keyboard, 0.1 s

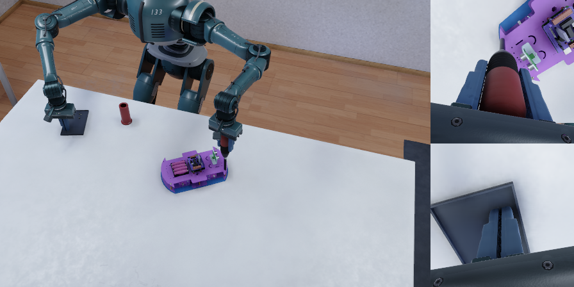R -628 1363 1321, 0 100 0, -100 0 2, 2. L 38 1200 1074, 2 100 0, -83 2 55, 35. Base. Camera 1378, 0 74 67, 100 0 0

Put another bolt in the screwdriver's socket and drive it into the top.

R> x2 L> f1 x35
